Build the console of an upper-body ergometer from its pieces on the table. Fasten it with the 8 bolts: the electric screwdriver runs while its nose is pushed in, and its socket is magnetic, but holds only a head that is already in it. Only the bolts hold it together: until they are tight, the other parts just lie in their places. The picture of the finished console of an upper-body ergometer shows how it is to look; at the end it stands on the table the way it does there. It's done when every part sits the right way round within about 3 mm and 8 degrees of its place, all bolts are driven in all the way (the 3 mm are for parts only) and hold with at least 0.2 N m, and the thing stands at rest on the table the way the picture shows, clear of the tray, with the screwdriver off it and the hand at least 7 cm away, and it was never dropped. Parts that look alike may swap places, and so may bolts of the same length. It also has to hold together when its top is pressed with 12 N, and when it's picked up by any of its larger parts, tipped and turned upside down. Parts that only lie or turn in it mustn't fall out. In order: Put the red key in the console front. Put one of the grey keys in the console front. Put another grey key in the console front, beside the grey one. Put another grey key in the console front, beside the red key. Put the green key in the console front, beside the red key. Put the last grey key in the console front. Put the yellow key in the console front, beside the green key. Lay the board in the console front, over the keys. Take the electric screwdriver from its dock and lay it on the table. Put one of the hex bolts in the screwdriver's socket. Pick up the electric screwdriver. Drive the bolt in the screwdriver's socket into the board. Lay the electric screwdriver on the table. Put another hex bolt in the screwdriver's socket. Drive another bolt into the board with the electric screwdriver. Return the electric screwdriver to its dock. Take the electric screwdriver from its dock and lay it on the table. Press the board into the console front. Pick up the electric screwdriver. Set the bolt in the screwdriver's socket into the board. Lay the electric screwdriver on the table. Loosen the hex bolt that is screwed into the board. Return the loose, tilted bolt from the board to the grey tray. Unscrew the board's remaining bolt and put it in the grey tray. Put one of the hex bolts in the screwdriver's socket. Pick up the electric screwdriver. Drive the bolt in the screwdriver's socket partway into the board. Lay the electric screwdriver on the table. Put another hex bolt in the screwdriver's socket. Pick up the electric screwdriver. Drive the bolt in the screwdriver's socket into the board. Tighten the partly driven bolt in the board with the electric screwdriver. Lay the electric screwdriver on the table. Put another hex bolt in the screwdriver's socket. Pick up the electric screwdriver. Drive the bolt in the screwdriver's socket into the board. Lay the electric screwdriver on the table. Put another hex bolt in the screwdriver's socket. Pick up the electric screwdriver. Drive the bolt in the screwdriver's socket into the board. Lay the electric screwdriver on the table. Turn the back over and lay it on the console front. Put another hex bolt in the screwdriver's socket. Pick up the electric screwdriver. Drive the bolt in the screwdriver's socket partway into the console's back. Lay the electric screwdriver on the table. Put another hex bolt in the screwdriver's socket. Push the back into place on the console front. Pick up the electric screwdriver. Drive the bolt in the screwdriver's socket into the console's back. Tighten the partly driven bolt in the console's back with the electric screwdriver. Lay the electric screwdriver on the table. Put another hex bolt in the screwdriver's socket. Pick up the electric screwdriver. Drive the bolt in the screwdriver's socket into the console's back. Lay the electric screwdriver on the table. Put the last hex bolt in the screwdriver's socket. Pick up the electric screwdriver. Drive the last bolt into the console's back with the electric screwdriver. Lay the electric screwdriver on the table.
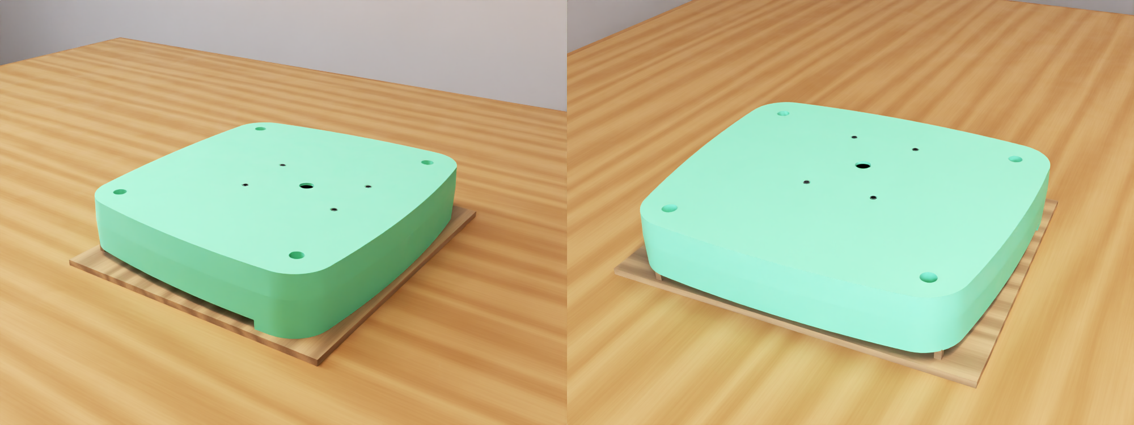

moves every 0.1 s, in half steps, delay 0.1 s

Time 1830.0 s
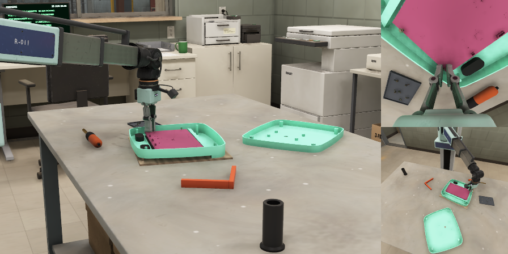C513 R465609697500600498450498414008e451546676

R500500500501616497500
R500500500501618497500
R500500500502618499500
R500500500502616499500
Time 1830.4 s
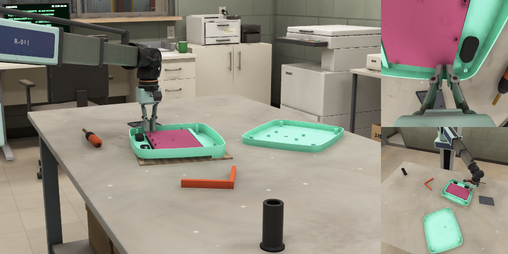C513 R465609696499600498406499466008e451546676

R500500500502616499500
R500502500502616499500
R500500500502616499500
R500500500502606499500
